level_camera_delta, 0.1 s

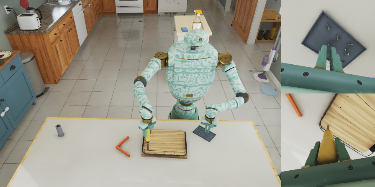R 3 1097 1015, 0 100 1, 76 -1 66, 34. L 453 1269 1188, 0 100 0, -95 0 33, 9. Base. Camera 1305, -2 60 80, 100 4 0

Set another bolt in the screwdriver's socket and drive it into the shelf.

R500502500500500500466 L500500500500500500501 B500500500
